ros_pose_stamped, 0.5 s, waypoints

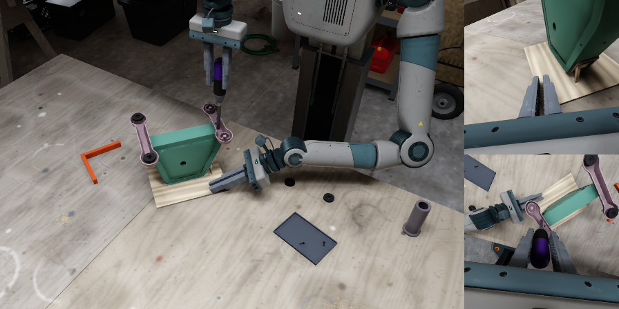R 511 -109 345, 3 -1 -100, 18 -98 1, 33. L 584 -81 22, 56 -69 -46, -78 -63 -1, 8. Base. Camera 1266 411 976, -61 -38 -70, -53 84 0
right_pose: {position: {x: 0.5107, y: -0.1086, z: 0.3452}, orientation: {x: 0.996, y: 0.089, z: 0.014, w: 0.006}}
right_gripper: {position: 0.0326}
left_pose: {position: {x: 0.5839, y: -0.0808, z: 0.0217}, orientation: {x: 0.769, y: -0.369, z: 0.471, w: 0.222}}
left_gripper: {position: 0.0079}
base: {forward: 0.0000, left: 0.0000, turn_left: 0.000}

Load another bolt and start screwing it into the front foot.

right_pose: {position: {x: 0.5117, y: -0.1089, z: 0.3403}, orientation: {x: 0.996, y: 0.090, z: 0.000, w: 0.002}}
right_gripper: {position: 0.1096}
left_pose: {position: {x: 0.5807, y: -0.0766, z: -0.0104}, orientation: {x: 0.789, y: -0.376, z: 0.439, w: 0.207}}
left_gripper: {position: 0.0090}
